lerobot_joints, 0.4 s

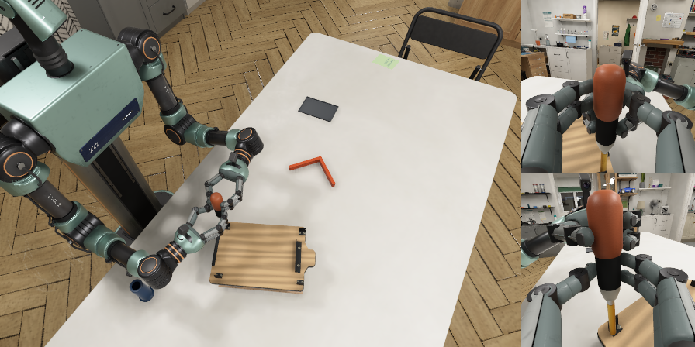R joints 6 2 101 89 -79 17, 487 -19 204, 18 98 0, 98 -18 0, 22, tips 0 -19 144, 12 20 146, -12 20 146. L joints 9 -4 104 84 -83 23, 489 -12 245, 15 -99 1, -99 -15 1, 26, tips 0 23 145, 12 -21 146, -12 -21 146. Torso joints 671. Base. Camera 869 -334 1088, -32 46 -83, 86 51 -5
{"right_j1.pos": 5.7, "right_j2.pos": 2.3, "right_j3.pos": 100.8, "right_j4.pos": 89.1, "right_j5.pos": -79.4, "right_j6.pos": 16.9, "right_grip.pos": 18, "right_thumb_x.pos": 0.0, "right_thumb_y.pos": -19.5, "right_thumb_z.pos": 144.3, "right_index_x.pos": 11.5, "right_index_y.pos": 19.9, "right_index_z.pos": 146.4, "right_middle_x.pos": -11.5, "right_middle_y.pos": 20.1, "right_middle_z.pos": 146.2, "left_j1.pos": 9.1, "left_j2.pos": -3.8, "left_j3.pos": 103.7, "left_j4.pos": 83.8, "left_j5.pos": -82.8, "left_j6.pos": 23.0, "left_grip.pos": 21, "left_thumb_x.pos": 0.0, "left_thumb_y.pos": 22.6, "left_thumb_z.pos": 144.5, "left_index_x.pos": 11.5, "left_index_y.pos": -20.8, "left_index_z.pos": 145.6, "left_middle_x.pos": -11.5, "left_middle_y.pos": -20.8, "left_middle_z.pos": 146.1, "t1.pos": 671.3, "forward.pos": 0.0, "left.pos": 0.0, "turn_left.pos": 0.0}

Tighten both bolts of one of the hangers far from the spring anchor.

{"right_j1.pos": 5.9, "right_j2.pos": 2.3, "right_j3.pos": 100.4, "right_j4.pos": 89.0, "right_j5.pos": -79.5, "right_j6.pos": 16.7, "right_grip.pos": 6, "right_thumb_x.pos": 0.0, "right_thumb_y.pos": 10.8, "right_thumb_z.pos": 127.5, "right_index_x.pos": 11.5, "right_index_y.pos": -7.5, "right_index_z.pos": 134.1, "right_middle_x.pos": -11.5, "right_middle_y.pos": -7.9, "right_middle_z.pos": 134.2, "left_j1.pos": 9.1, "left_j2.pos": -3.5, "left_j3.pos": 103.4, "left_j4.pos": 83.9, "left_j5.pos": -82.8, "left_j6.pos": 22.9, "left_grip.pos": 9, "left_thumb_x.pos": 0.0, "left_thumb_y.pos": -8.8, "left_thumb_z.pos": 128.4, "left_index_x.pos": 11.5, "left_index_y.pos": 4.9, "left_index_z.pos": 134.9, "left_middle_x.pos": -11.5, "left_middle_y.pos": 5.7, "left_middle_z.pos": 135.2, "t1.pos": 671.0, "forward.pos": 0.1, "left.pos": 0.1, "turn_left.pos": 0.0}
